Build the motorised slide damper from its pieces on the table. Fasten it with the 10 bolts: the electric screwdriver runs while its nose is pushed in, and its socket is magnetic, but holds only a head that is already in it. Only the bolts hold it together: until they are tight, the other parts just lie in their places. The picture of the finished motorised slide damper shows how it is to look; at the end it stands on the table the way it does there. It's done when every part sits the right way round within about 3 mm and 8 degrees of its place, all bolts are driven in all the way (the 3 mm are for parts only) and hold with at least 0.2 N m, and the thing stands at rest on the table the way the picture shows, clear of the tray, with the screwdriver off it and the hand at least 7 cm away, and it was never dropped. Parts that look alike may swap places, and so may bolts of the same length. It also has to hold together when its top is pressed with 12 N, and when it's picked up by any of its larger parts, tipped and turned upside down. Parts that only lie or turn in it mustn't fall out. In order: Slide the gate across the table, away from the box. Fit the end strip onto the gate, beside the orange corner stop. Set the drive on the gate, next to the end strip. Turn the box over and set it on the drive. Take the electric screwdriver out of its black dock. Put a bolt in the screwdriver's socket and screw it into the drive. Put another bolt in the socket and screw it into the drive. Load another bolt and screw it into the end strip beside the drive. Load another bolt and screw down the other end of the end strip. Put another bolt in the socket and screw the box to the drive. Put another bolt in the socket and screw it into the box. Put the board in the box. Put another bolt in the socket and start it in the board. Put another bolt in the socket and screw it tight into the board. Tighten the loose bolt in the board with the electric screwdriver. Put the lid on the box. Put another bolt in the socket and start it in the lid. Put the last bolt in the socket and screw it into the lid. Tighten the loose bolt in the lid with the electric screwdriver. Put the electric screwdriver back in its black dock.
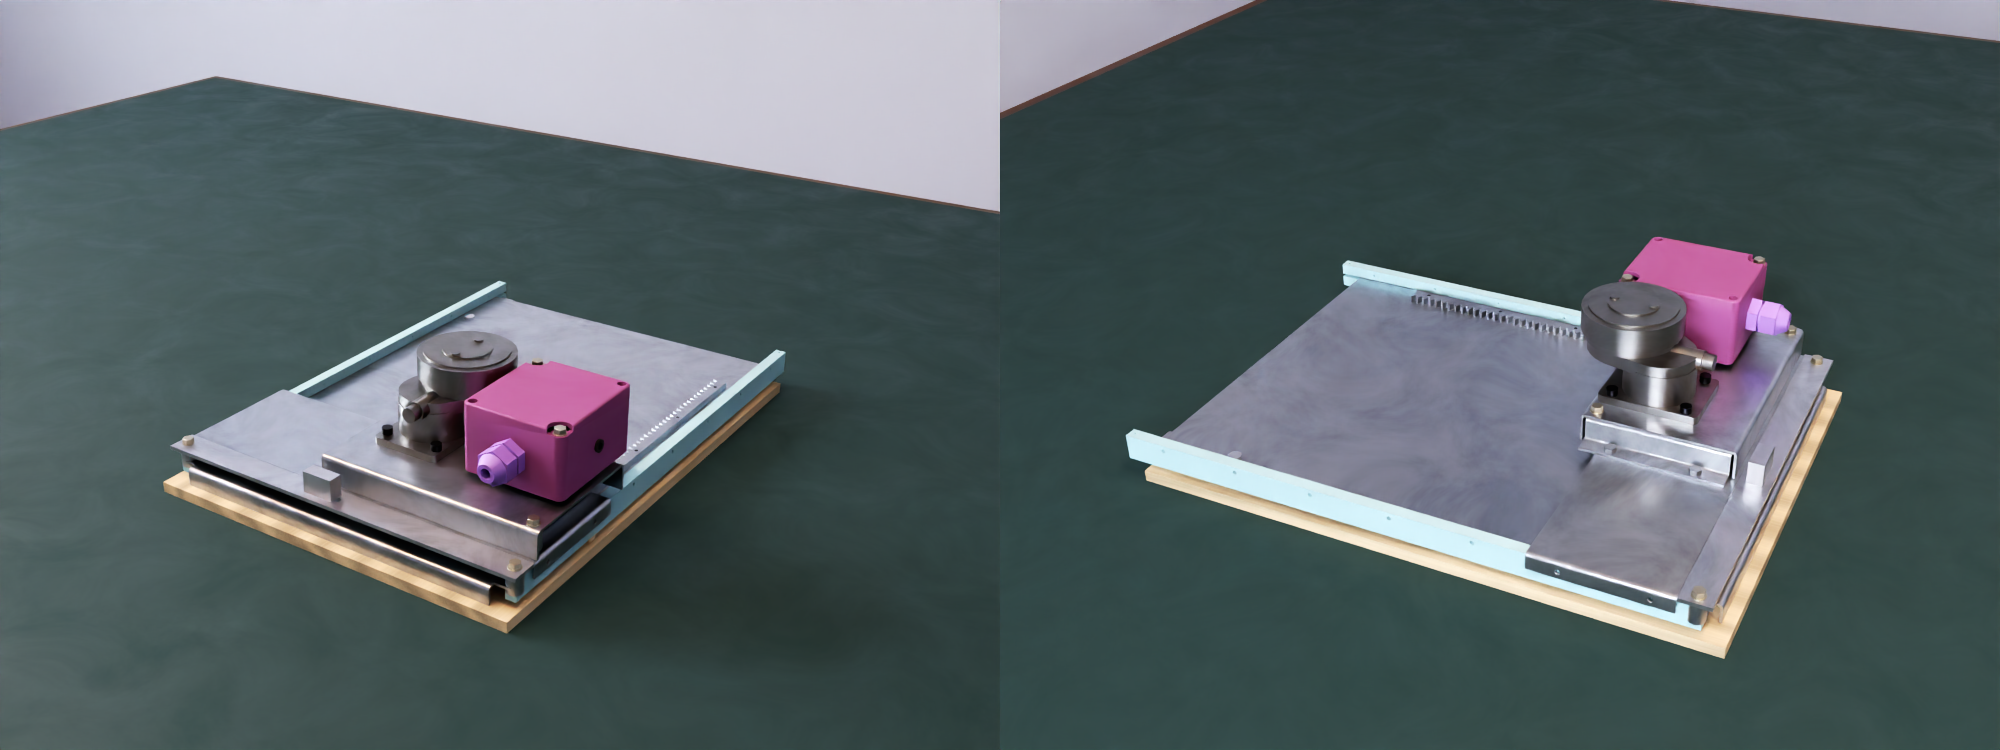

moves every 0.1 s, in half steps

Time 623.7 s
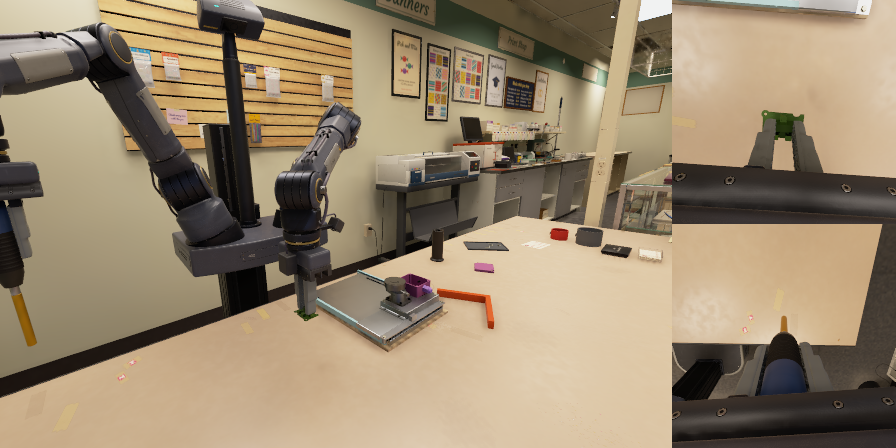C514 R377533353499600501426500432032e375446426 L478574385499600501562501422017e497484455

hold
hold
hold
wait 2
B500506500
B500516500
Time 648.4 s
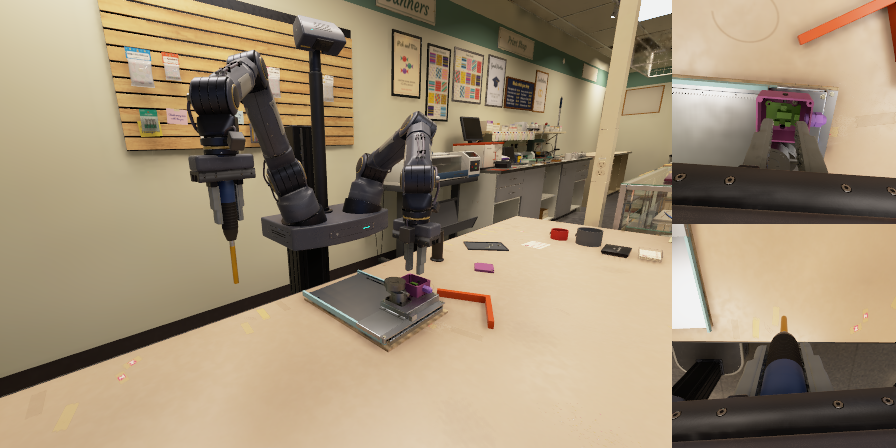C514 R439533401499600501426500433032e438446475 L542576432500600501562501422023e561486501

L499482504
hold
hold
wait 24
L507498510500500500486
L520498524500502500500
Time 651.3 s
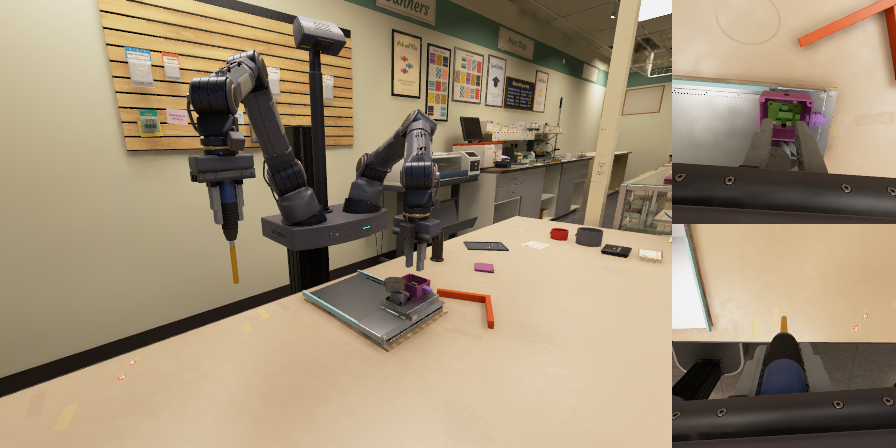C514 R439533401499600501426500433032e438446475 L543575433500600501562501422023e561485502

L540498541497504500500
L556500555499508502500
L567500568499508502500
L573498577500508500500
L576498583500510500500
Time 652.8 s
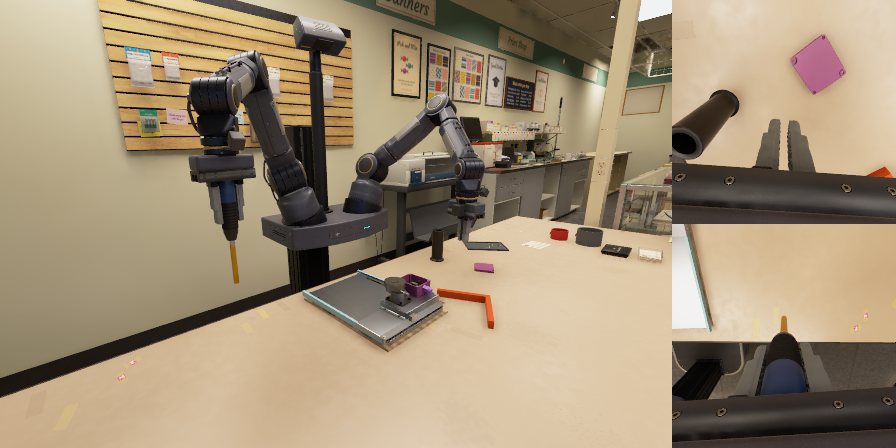C514 R439533402499600501426500433032e438447475 L600576493498600500540501408007e595467551

L577502585500510500500
L579502586502508501500
L576500583500508503500
L575506581499510502500
L575516581500510500500
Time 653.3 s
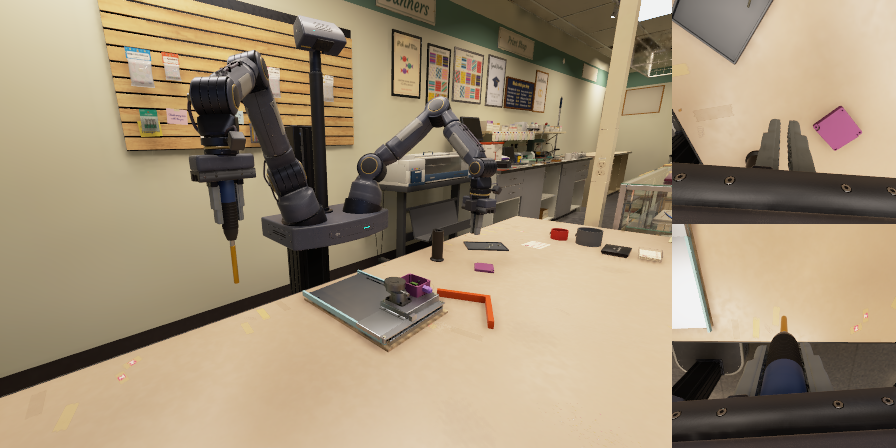C514 R439533402499600501426500433032e438447475 L620578514496600500532501405007e599467567

L573524580500510500500
L569532579500510500500
L570538577500508500500e526536543
L569542572500508500500
L565542564500508500500
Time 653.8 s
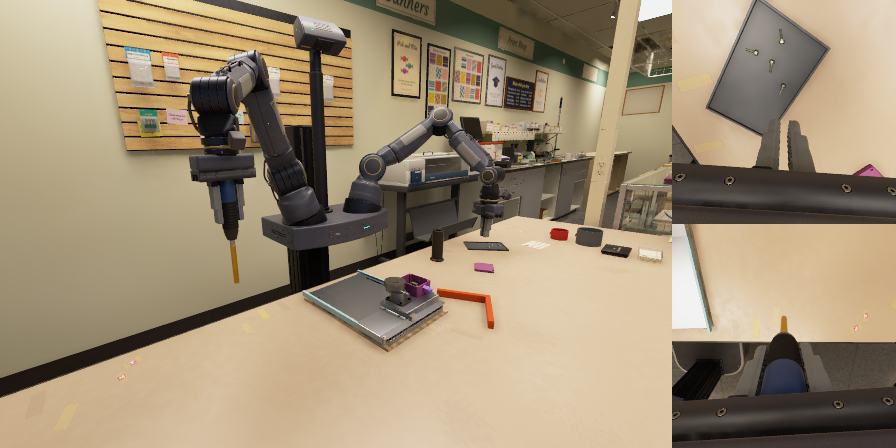C514 R439532402499600501426500433032e438447475 L639587534495600500524501403007e605475578

L556540555500508500500
L541536539
L524534522
L508524506
hold
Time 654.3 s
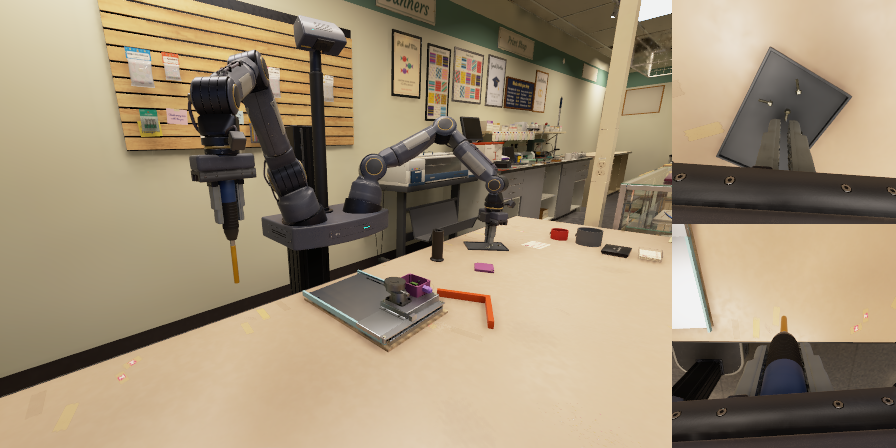C514 R439532402499600501426500433032e438447475 L647596540495600500521501402007e609483582

hold
L499498502
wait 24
L499502502
L498506499
L498510499
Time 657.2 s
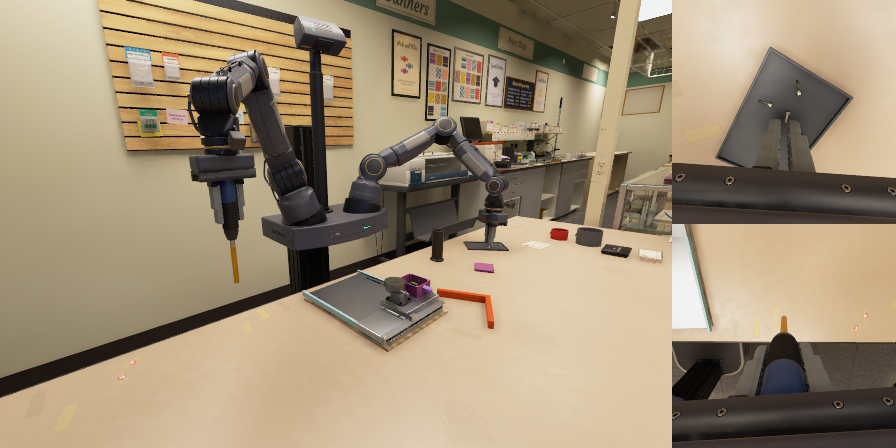C514 R439532402499600501426500433032e438447475 L647597540495600500522501402007e610484581

L500508500
L502506501
L502506501
L500506500
L497504500
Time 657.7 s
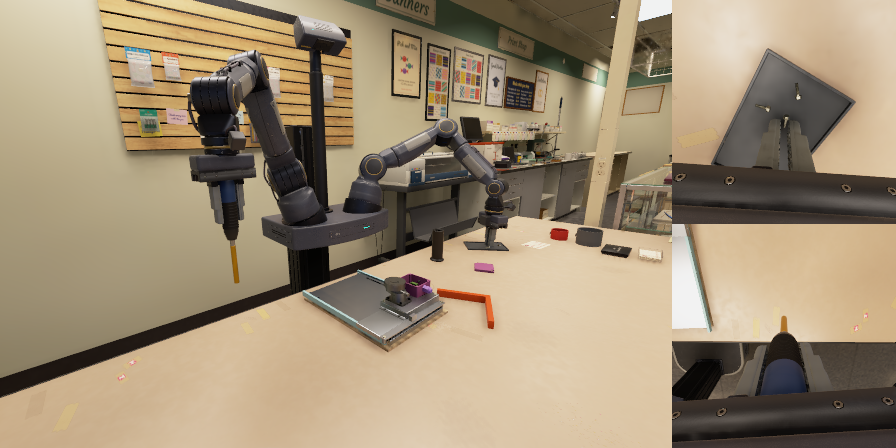C514 R439532402499600501426500433032e438447475 L647599540495600500521501402007e610486581

L497504500
hold
L499498502
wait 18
L499500502500500500492
hold
hold
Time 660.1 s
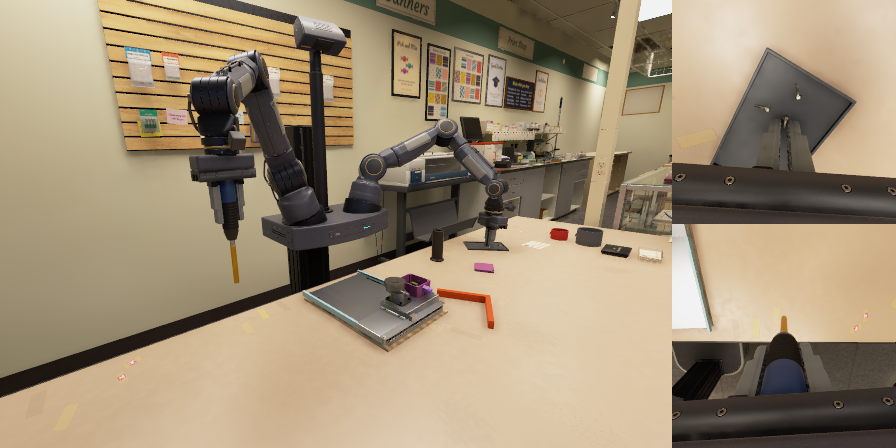C514 R439532402499600501426500433032e438446475 L647599540495600500521501402002e610486581

hold
R505498503 L498492499
R519498508 L498478499498498499500
R537498517 L493464490500486497500
R553498526 L479462475503462495500
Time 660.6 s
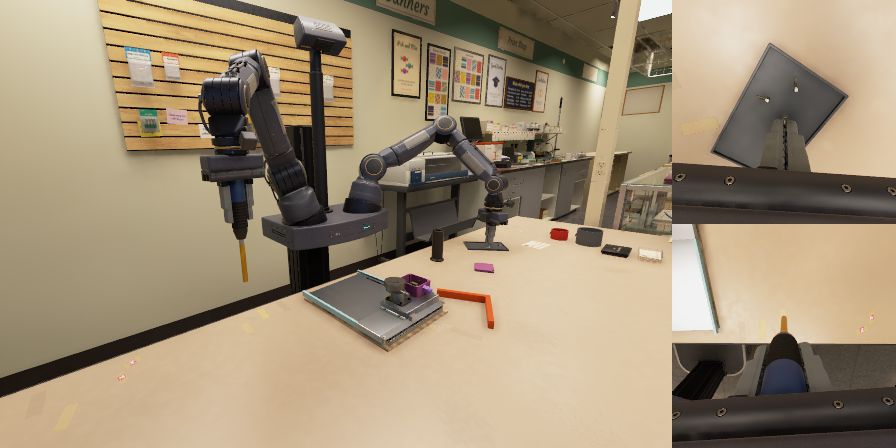C514 R445533404499600501426500433032e438446476 L646594539496600500529501404002e609483581

R566498532 L464466457507440493500
R578498539 L453466449510426490500
R582498544 L450466447510420490500
R585500546 L451468448511420491500
R589502547 L451474448516420492500
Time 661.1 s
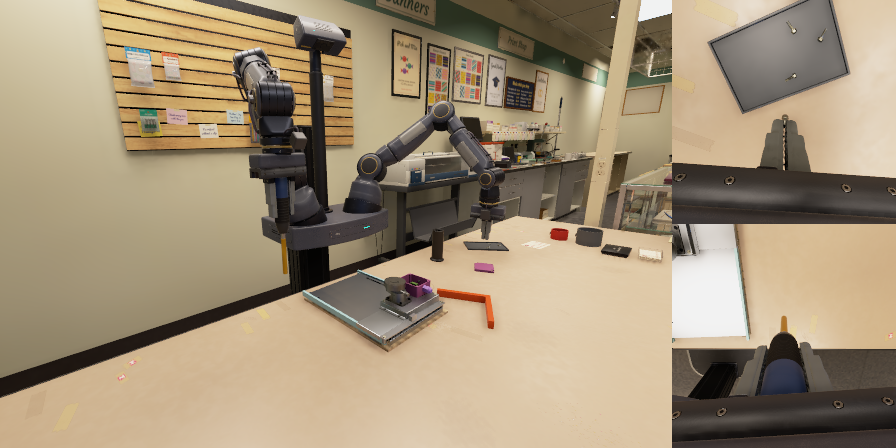C514 R466533414499600500426499433032e440443481 L634586525502600509582503443002e602471565

R589502544 L452484451520424492500
R591498545 L450490450522426493500
R591498545 L452494451525428496500
R592500546 L454496455527430497500
R592502546 L453500456527432500500
